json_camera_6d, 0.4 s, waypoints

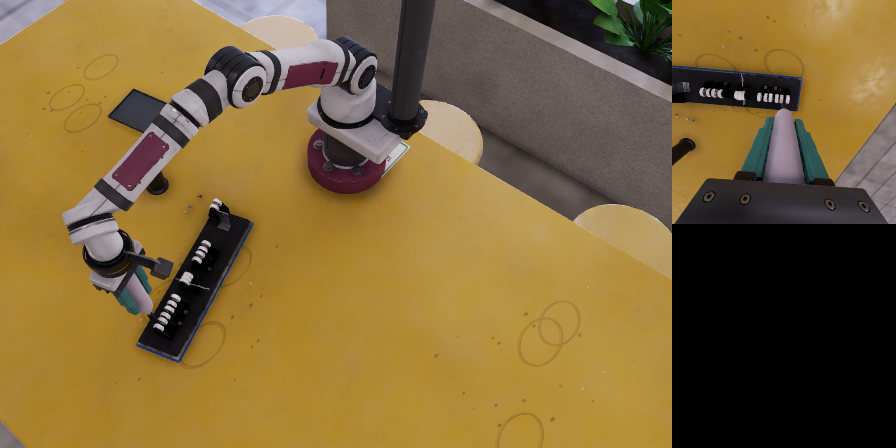R -327 122 1049, -1 51 86, -37 80 -48, 29. Camera 1875, 0 -52 -85
{"arm": {"position": [-0.327, 0.122, 1.049], "rotation": [0.931, 0.317, -0.183, -0.366, 0.799, -0.478], "gripper": 0.029}}

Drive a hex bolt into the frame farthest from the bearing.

{"arm": {"position": [-0.327, 0.124, 1.052], "rotation": [0.931, 0.316, -0.183, -0.366, 0.798, -0.478], "gripper": 0.000}}
